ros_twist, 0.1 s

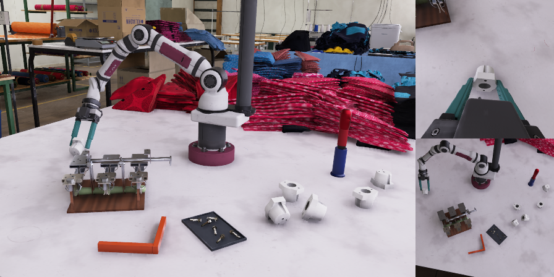R 197 -443 37, 56 10 -82, 17 -98 0, 52. Camera 1215 547 495, -87 -40 -30, -43 90 3

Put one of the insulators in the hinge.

twist: {linear: {x: 0.006, y: 0.007, z: 0.029}, angular: {x: 0.00, y: 0.00, z: 0.00}}
gripper: {position: 0.040}
